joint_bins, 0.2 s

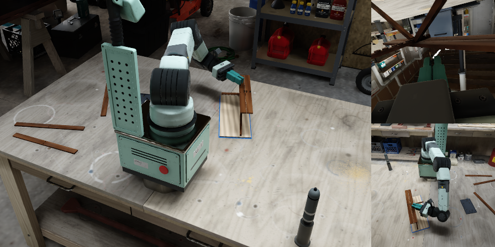R joints -21 81 -12 59 -49 100 -38, 516 -83 157, -32 -94 -13, 95 -32 0, 6. Camera -927 -554 1003, 72 37 -58, 45 -89 -1

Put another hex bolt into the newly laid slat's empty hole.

127 122 128 143 129 122 136 0
